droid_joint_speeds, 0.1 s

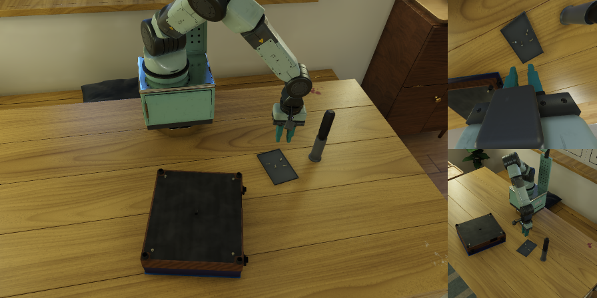R joints -19 44 37 108 -39 42 -89, 317 310 174, 0 0 -100, 19 98 0, 24. Camera 1063 -76 973, -66 17 -73, 20 98 5

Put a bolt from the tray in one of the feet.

[-0.13, 0.23, -0.20, -0.02, -0.20, -0.23, 0.14, 0.74]
